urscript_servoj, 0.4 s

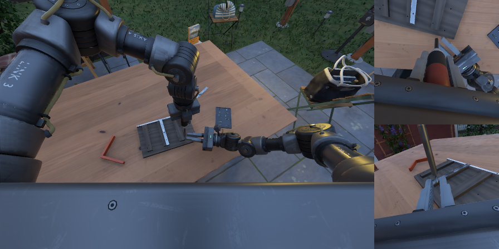R joints 46 31 -113 84 28 25 -129, 425 -10 94, 17 98 -9, 99 -17 -1, 13. L joints 99 0 -111 105 -67 3 35, 429 12 229, -1 0 -100, 34 -94 0, 32. Torso joints 832. Base. Head 0 60. Camera 117 0 751, 50 0 -87, 0 -100 0
servoj([0.8031, 0.5381, -1.9799, 1.4745, 0.4856, 0.4332, -2.2550]) # right
rq_move(225) # right
servoj([1.7196, -0.0058, -1.9392, 1.8356, -1.1738, 0.0557, 0.6024]) # left
rq_move(181) # left
set_torso([0.832])
set_base([0.000, 0.000, 0.0000])
set_head([-0.0015, 1.0477])

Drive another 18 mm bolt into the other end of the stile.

servoj([0.8292, 0.5835, -1.9952, 1.5019, 0.4636, 0.4306, -2.2596]) # right
servoj([1.7254, 0.0149, -1.9392, 1.8440, -1.1746, 0.0586, 0.5895]) # left
rq_move(231) # left
set_head([0.0005, 1.0464])
